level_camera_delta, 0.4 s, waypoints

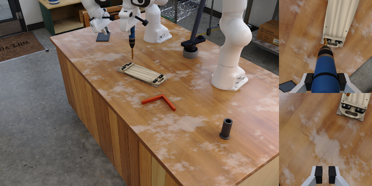R -229 741 1641, 45 88 -18, -36 -1 -93, 10. L -60 671 1494, 1 100 -1, -44 -1 -90, 36. Camera 917, -1 60 80, 100 2 0

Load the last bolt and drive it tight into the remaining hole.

R508465583513478545501 L503514501501502499464
